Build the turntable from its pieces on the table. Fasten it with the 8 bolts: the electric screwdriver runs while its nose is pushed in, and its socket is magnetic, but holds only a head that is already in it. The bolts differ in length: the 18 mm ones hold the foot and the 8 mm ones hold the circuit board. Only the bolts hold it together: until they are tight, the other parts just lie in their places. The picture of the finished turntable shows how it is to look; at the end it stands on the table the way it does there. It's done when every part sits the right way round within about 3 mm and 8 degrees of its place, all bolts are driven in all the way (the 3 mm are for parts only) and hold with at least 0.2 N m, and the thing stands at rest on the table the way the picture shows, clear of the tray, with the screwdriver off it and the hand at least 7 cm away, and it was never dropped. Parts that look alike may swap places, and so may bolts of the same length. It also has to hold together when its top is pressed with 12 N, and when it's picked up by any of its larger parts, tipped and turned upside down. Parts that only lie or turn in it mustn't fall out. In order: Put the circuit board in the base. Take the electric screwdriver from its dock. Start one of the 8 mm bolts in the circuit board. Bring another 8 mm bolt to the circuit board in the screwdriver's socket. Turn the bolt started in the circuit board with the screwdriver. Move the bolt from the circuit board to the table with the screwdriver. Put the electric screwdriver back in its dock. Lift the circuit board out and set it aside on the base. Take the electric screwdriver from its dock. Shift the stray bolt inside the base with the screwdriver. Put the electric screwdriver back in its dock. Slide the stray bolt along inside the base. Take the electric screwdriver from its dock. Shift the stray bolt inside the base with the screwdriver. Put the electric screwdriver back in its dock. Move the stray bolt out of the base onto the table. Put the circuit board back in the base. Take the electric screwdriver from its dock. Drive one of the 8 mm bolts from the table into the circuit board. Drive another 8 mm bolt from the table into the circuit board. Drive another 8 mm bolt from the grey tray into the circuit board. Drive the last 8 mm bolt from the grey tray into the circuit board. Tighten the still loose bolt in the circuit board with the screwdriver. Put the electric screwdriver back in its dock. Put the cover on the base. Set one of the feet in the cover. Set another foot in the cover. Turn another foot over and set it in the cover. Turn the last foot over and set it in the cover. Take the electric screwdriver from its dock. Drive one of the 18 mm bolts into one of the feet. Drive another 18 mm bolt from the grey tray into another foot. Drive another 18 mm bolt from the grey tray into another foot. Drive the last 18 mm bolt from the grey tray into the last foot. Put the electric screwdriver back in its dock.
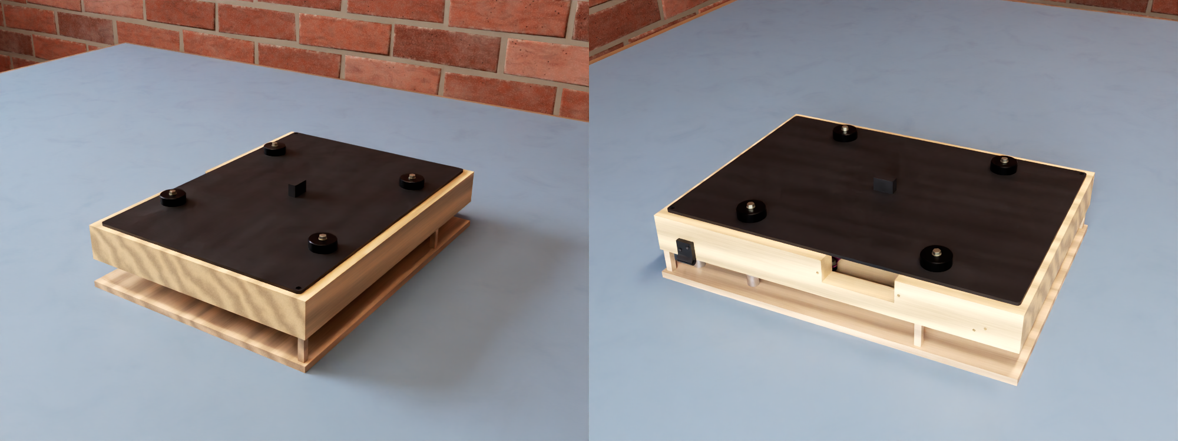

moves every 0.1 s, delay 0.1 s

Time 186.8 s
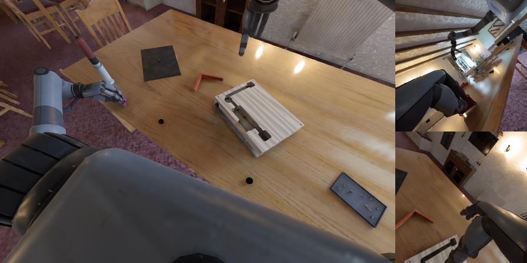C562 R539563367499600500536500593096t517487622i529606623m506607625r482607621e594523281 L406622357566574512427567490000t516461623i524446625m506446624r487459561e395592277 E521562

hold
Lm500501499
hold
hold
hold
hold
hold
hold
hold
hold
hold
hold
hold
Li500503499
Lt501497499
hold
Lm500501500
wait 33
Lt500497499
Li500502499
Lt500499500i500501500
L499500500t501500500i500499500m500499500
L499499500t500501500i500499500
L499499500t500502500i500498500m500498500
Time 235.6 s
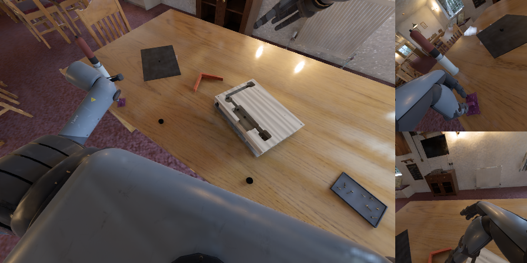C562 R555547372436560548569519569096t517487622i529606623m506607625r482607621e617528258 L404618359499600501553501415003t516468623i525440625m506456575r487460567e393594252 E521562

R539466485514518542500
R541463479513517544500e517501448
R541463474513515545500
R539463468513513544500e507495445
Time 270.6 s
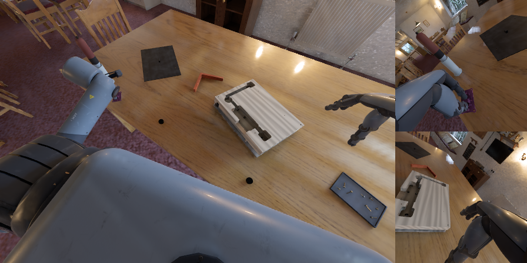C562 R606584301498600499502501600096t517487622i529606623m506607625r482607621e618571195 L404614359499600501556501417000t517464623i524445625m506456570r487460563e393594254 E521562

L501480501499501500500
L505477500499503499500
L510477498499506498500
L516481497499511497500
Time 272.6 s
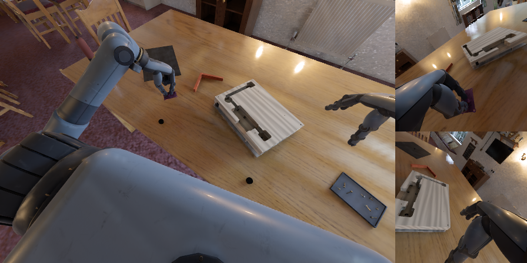C562 R606584301498600499502501600096t517487622i529606623m506607625r482607621e618571195 L475598347503598482415493447000t517464623i524445625m506456570r487460563e398589287 E521562

L543500494503525497500
L544500491503524497500
L544500490503523497500e527504528
L545499492503523498500
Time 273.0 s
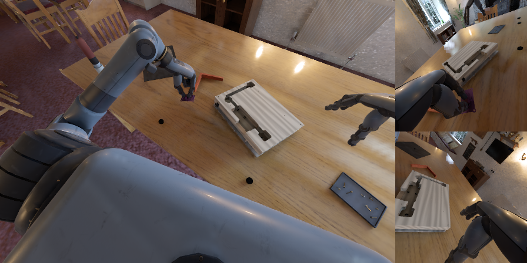C562 R606584301498600499502501600096t517487622i529606623m506607625r482607621e618571195 L494598343501599485402498482000t517464623i524445625m506456570r487460563e408590301 E521562

L544498495504523498500
L544499495504521497500
L544501493503520497500
L544501492504520498500
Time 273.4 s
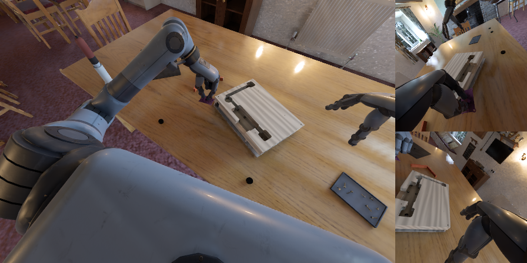C562 R606583301498600499502501600096t517487622i529606623m506607625r482607621e618571195 L513598340500600490401501517000t517464623i524445625m506456570r487460563e423589313 E521562

L543499492504519498500
L542498492504518498500
L539499492504516498500
L534504493503514499500
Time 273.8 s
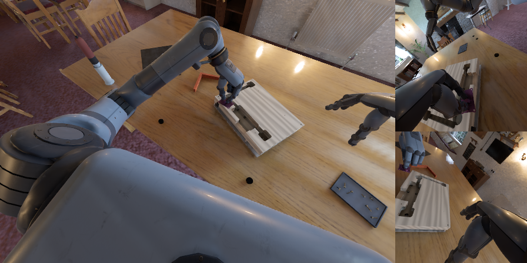C562 R606583301498600499502501600096t517487622i529606623m506607625r482607621e618571195 L532598337500600496411502545000t517464623i524445625m506456570r487460563e440586321 E521562

L528508494502512499500
L521510496502509499500
L514511498502506499500
L508511499
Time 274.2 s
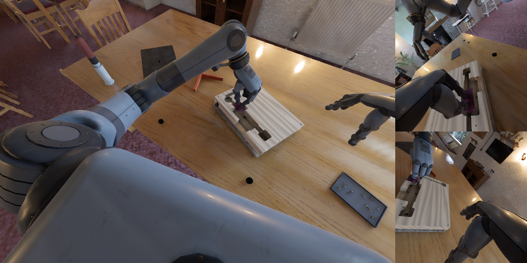C562 R606583301498600499502501600096t517487622i529606623m506607625r482607621e618571195 L544602335500600499419500559000t517464623i524445625m506456570r487460563e450585323 E521562

L503509499500501499500
L500507499
L499505500
hold
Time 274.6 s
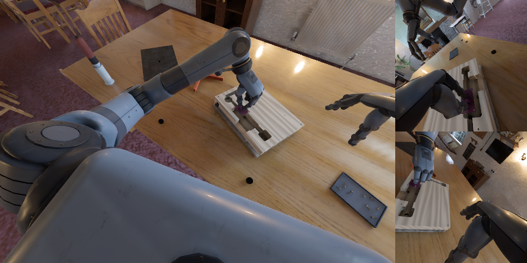C562 R606583301498600499502501600096t517487622i529606623m506607625r482607621e618571195 L545605335501600499420501561000t517464623i524445625m506456570r487460563e450586322 E521562

hold
hold
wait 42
L501502500502501501500
L501504500504501502500
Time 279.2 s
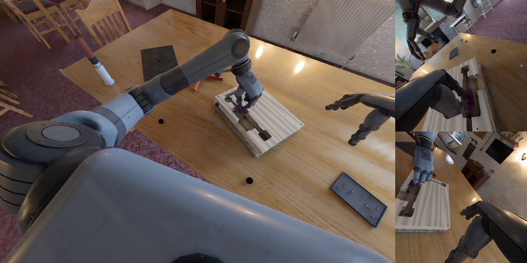C562 R606583301498600499502501600096t517487622i529606623m506607625r482607621e618571195 L545606335501600499420501561000t517464623i524445625m506456570r487460563e450586322 E521562

L501504500505501502500
L501505500504501502500
L501506500503502501500
L501505501503502501500
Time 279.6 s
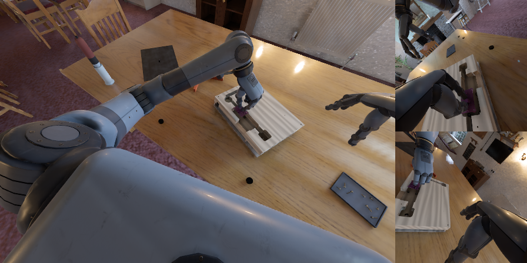C562 R606583301498600499502501600096t517487622i529606623m506607625r482607621e618571195 L545608335497600506422494562000t517464623i524445625m506456570r487460563e451585322 E521562

L501505500
L500505500501500501500
L500506500
L500506500
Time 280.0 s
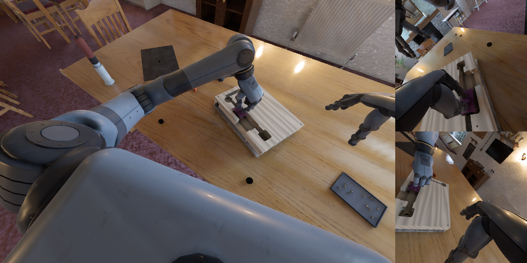C562 R606583301498600499502501600096t517487622i529606623m506607625r482607621e618571195 L546610335496600509423492563000t517464623i524445625m506456570r487460563e451586322 E521562

L500505500
L500505500
L500506499
L499505499
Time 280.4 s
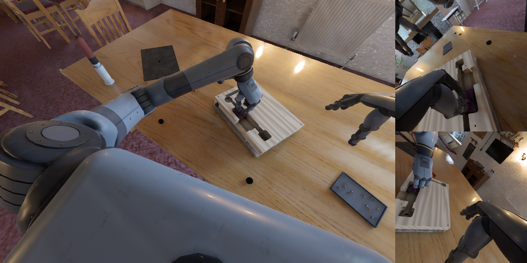C562 R606583301498600499502501600096t517487622i529606623m506607625r482607621e618571195 L546613335496600509423492563000t517464623i524445625m506456570r487460563e451586322 E521562

L499504500
L499504501
L499504500
L499503500
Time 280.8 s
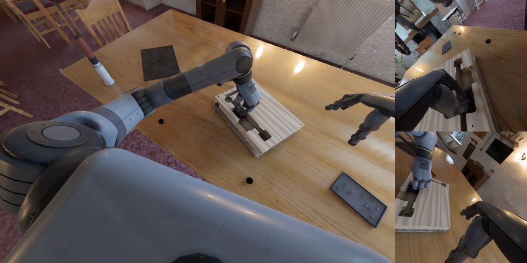C562 R606583301498600499502501600096t517487622i529606623m506607625r482607621e618571195 L545615335496600509423492563000t517464623i524445625m506456570r487460563e450587321 E521562

hold
L500500500i500503499
Li500502499
Lt500499500
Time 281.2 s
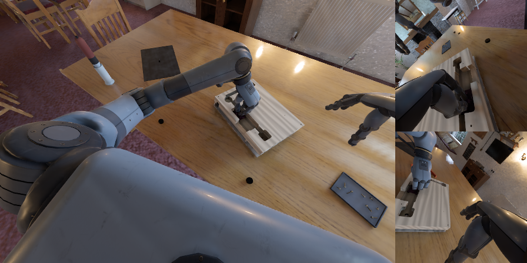C562 R606583301498600499502501600096t517487622i529606623m506607625r482607621e618571195 L545616335496600509423492563000t517462623i524447624m506456570r487460563e450587321 E521562

hold
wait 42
L500499500t500502500i500497501m500500502r500500501
Lt500506500i501492501m500500504r500500503
L500498500t500507500i501491501m500500504r500500504
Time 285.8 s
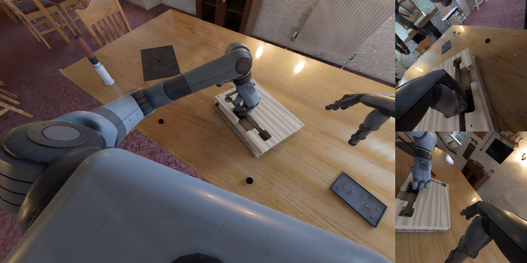C562 R606583301498600499502501600096t517487622i529606623m506607625r482607621e618571195 L545615335496600509423492563000t517464623i524445624m506456572r487460564e450587321 E521562

L500496500t500506501m500500503
L500494500t500504500i501495500
L500492499
L500488499
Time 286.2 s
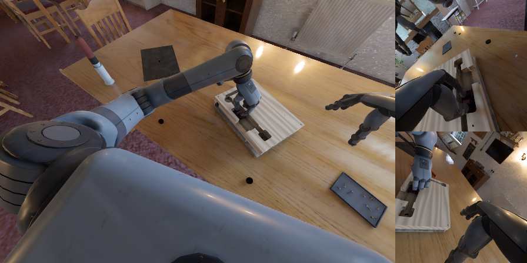C562 R606583301498600499502501600096t517487622i529606623m506607625r482607621e618571195 L545613335496600509423492563007t517470623i525437625m506456575r487460567e451586322 E521562

L500481500t500501500
L500473501
L500472501
L500477501
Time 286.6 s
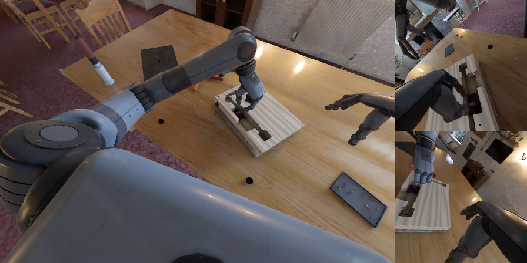C562 R606583301498600499502501600096t517487622i529606623m506607625r482607621e618571195 L545602335496600509423492563008t517470623i525436625m506456575r487460567e452583324 E521562

L500486501
L500495500
hold
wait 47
R500499500 L500498500
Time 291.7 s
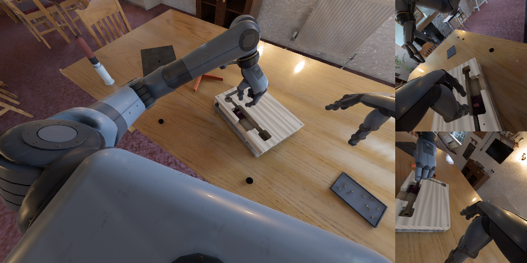C562 R606583301498600499502501600096t517487622i529606623m506607625r482607621e618571195 L545599336496600509423492563008t517470623i525436625m506456575r487460567e453581325 E521562

R500494500 L500494500
R500487500e499488499 L500487500e501489498
R500481500e498479498 L500480500e500481497
R500476499e498474498 L499476499e499474497
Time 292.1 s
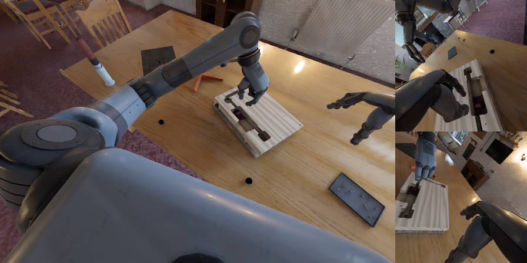C562 R606582301498600499502501600096t517487622i529606623m506607625r482607621e619570195 L545597336496600509423492563008t517470623i525436625m506456575r487460567e453581325 E521562

R499472499e498472499 L499473499e499471498
R500469500e498469500 L500469500e500467497
R500467501e497467500 L500467501e500465496
R500469501e495468499 L500469500e500466494
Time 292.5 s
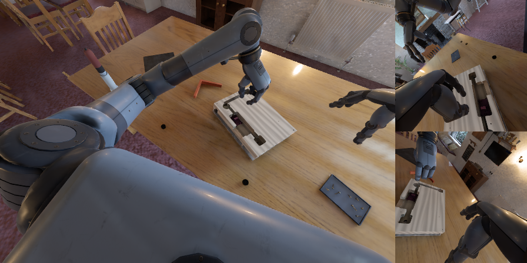C562 R606580301498600500502500600096t517487622i529606623m506607625r482607621e619570195 L545595336496600509423492563008t517470623i525436625m506456575r487460567e453580326 E521562

R500471500e494471499 L500471500e500467492
R500475500e493475499 L500476500e500470491
R500481500500500500500e492480499 L500481500e500475490
R500488500e492487499 L500488500e500482489
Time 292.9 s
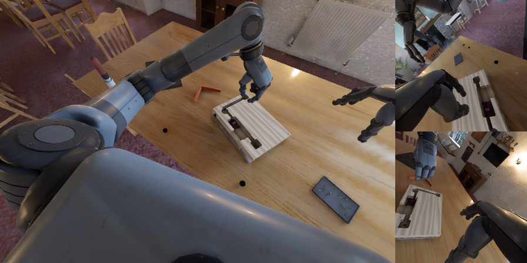C562 R606578301498600500502500600096t517487622i529606623m506607625r482607621e620566195 L546593336496600509423492563008t517470623i525436625m506456575r487460567e453577327 E521562

R500494500e493494500 L500495500e500490490
hold
hold
hold
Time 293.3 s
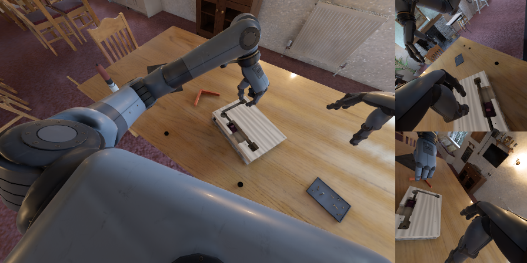C562 R606583301498600500502500600096t517487622i529606623m506607625r482607621e619570195 L545598336496600509423492563008t517470623i525436625m506456575r487460567e453581325 E521562

hold
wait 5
R499500500
hold
hold
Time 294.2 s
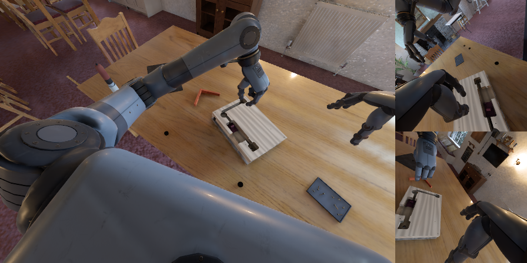C562 R606582301498600500502500600096t517487622i529606623m506607625r482607621e619570195 L545598336496600509423492563008t517470623i525436625m506456575r487460567e453581325 E521562

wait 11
Rm500495500r500499500
Rm500471496r502482501
Rm500447478r504452490
Ri500499500m500447461r505438462
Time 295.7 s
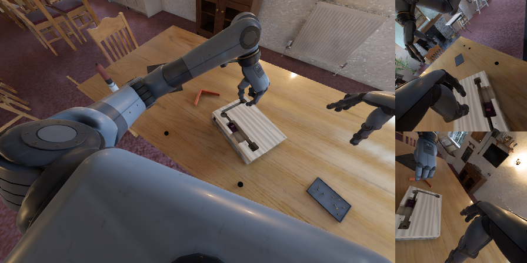C562 R606582301498600500502500600093t517487622i529606623m506588623r483595622e619570195 L546598336496600509423492563008t517470623i525436625m506456575r487460567e453581325 E521562

Rm500468457r503456451
Rm500489472r501482462
Rm500499489r500497480
Rm500499496r500500492
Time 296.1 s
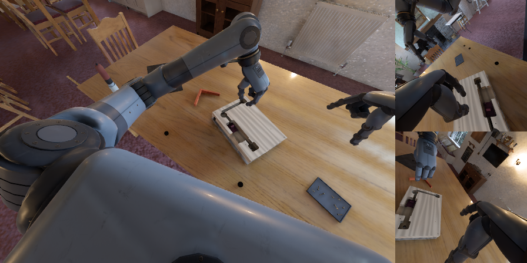C562 R606582301498600500502500600071t517487622i529605624m506545577r487540571e619570195 L545598336496600509423492563008t517470623i525436625m506456575r487460567e453581325 E521562

Rr500500495
Rr500500498
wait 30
Lt500505501i501494502m500500504r500500501
Lt500517503i502482503m500497520r500501513
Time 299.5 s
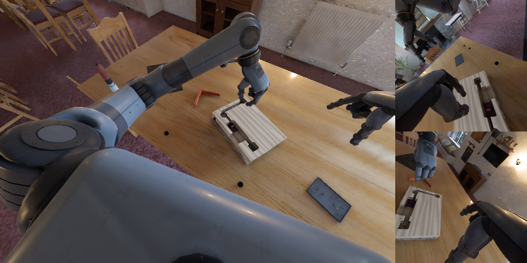C562 R606582301498600500502500600071t517487622i529605623m506544575r487540567e619570195 L545598336496600509423492563009t517471623i525435625m506456576r487460567e453581325 E521562

Lt500529502i503467501m500476541r500492537
Lt500533498i503466497m500445543r497456552
Lt500527496i502476496m500447528r495439540
Lm500462508r496449516
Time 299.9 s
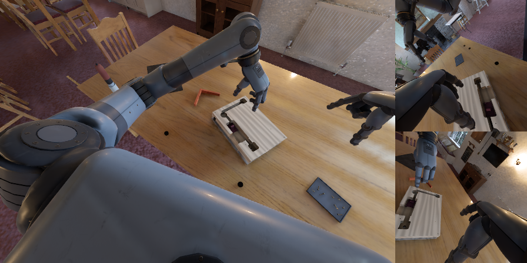C562 R606582301498600500502500600071t517487622i529605623m506544575r487540567e619570195 L545598336496600509423492563085t517506624i529398625m506411625r485424622e453581325 E521562

Lm500482500r498476501
Lr499487498
hold
hold
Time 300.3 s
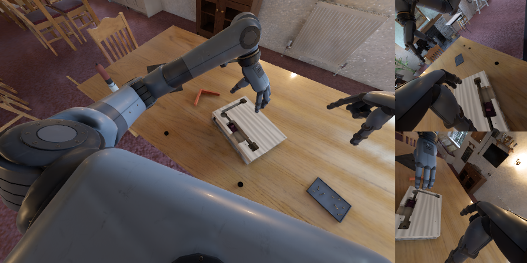C562 R606582301498600500502500600071t517487622i529605623m506544575r487540567e619570195 L546597336496600509423492563096t517513622i529394623m506393625r482395622e453581325 E521562

hold
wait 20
L499498500500499500500
L500494499499498500500
L500489499498496501500
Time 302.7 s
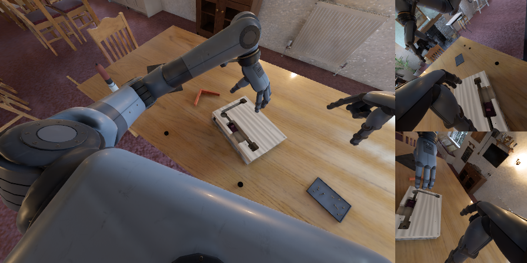C562 R606582301498600500502500600071t517487622i529605623m506544575r487540567e619570195 L545596335496600508422492562096t517513622i529394623m506393625r482393621e453580325 E521562

L501482500497493502500
L498475501495489503500
L494470502494487504500
L488471504493485504500
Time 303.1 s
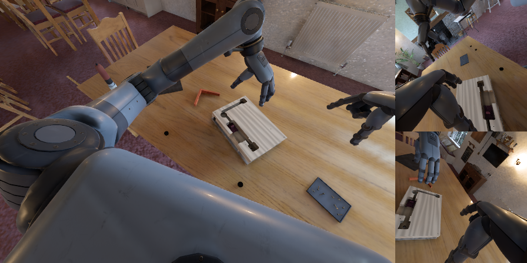C562 R606582301498600500502500600071t517487622i529605623m506544575r487540567e619570195 L544586336491600500414492550096t517513622i529394623m506393625r482393621e454576327 E521562

L483474507492483504500
L475480510491482503500
L467488511490482503500
L460494513490482503500
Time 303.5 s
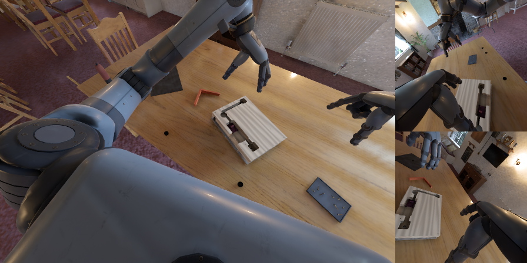C562 R606582301498600500502500600071t517487622i529605623m506544575r487540567e619570195 L536577339488598486405493529096t517513622i529394623m506393625r482393621e450575328 E521562

L454497516490481502500e455497494
L452499516490482501500
L453500517490482500500
L454501517490482500500
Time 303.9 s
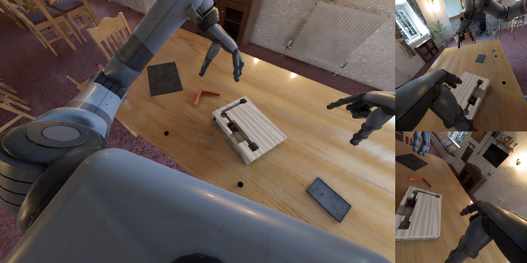C562 R606582301498600500502500600071t517487622i529605623m506544575r487540567e619570195 L516576345493595469400493502096t517513622i529394623m506393625r482393621e432575325 E521562

L454500517490482500500
L452500517490482499500
L450501517491482498500
L450501515491482497500
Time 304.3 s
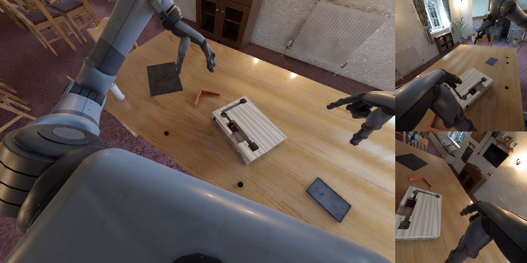C562 R606582301498600500502500600071t517487622i529605623m506544575r487540567e619570195 L492576353508588453404494471096t517513622i529394623m506393625r482393621e412577314 E521562

L450501514491482496500
L450501514491483496500
L451501514491483496500
L452500513492482495500
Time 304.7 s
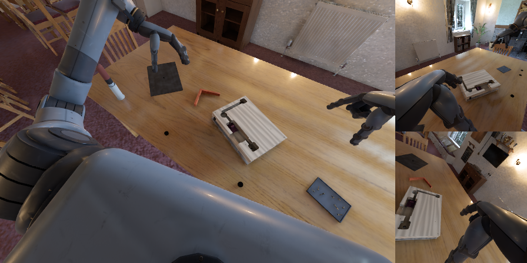C562 R606582301498600500502500600071t517487622i529605623m506544575r487540567e619570195 L471576359528580447415494447096t517513622i529394623m506393625r482393621e401579303 E521562

L451499512492482494500
L451500511493482494500
L451501513493482493500
L452502514494482493500
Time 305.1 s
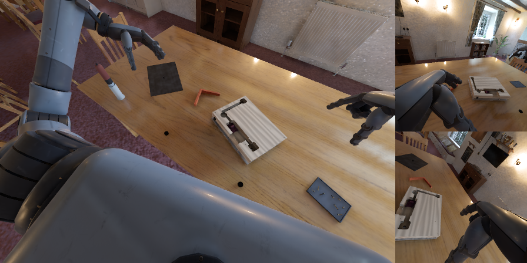C562 R606582301498600500502500600071t517487622i529605623m506544575r487540567e619570195 L450576365551570450433495425096t517513622i529394623m506393625r482393621e395581292 E521562

L452502515494482493500
L451502515495482492500
L453501514496482491500
L453502513496482491500
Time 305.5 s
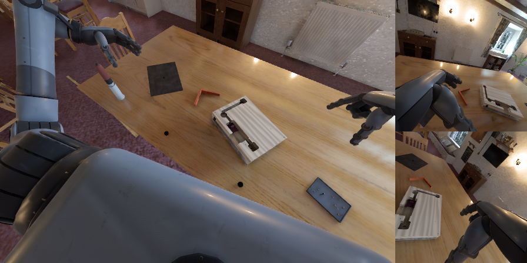C562 R606582301498600500502500600071t517487622i529605623m506544575r487540567e619570195 L429576372572558463457496410096t517513622i529394623m506393625r482393621e392582286 E521562

L452502512497483491500e495500490
L452502512498482491500
L453501512498482491500
L454501511499482491500
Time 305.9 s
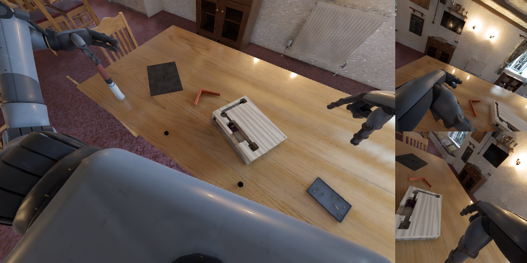C562 R606582301498600500502500600071t517487622i529605623m506544575r487540567e619570195 L407576378587545483482497402096t517513622i529394623m506393625r482393621e391582283 E521562

L454501511500482491500
L455501510501482491500
L456502510501481490500
L459506510501481490500
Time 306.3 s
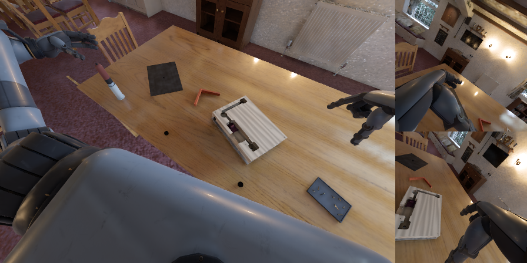C562 R606582301498600500502500600071t517487622i529605623m506544575r487540567e619570195 L387576384594532509510498401096t517513622i529394623m506393625r482393621e391583282 E521562

L462512509502481491500
L469518507504482491500
L478525505504482491500
L486532503504482492500e515526482
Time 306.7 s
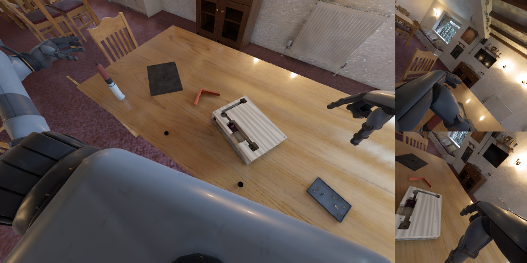C562 R606582301498600500502500600071t517487622i529605623m506544575r487540567e619570195 L373583388592517536537499407096t517513622i529394623m506393625r482393621e394590279 E521562

L492538500505482492500
L497542499505484493500
L499543499504487495500
L500540500503490496500
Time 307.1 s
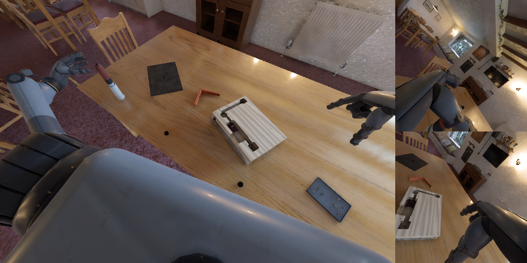C562 R606582301498600500502500600071t517487622i529605623m506544575r487540567e619570195 L370599388583506556556500417096t517513622i529394623m506393625r482393621e401599274 E521562

L501536500502493497500
L501530499501496498500
L501522499501498499500
L500515500
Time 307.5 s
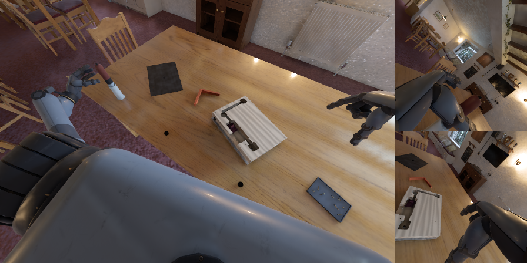C562 R606582301498600500502500600071t517487622i529605623m506544575r487540567e619570195 L370615388577501564564500423096t517513622i529394623m506393625r482393621e409606274 E521562

L500509501
L500504501
hold
hold
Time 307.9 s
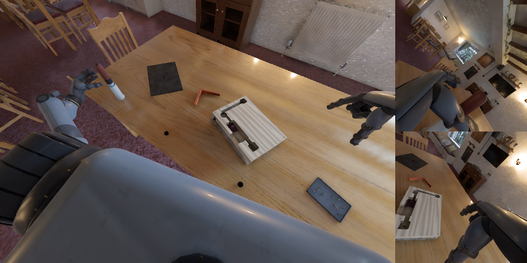C562 R606582301498600500502500600071t517487622i529605623m506544575r487540567e619570195 L370617388577501564564500423096t517513622i529394623m506393625r482393621e409606275 E521562

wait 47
L503500502
L507500505
L513500510
L520501515
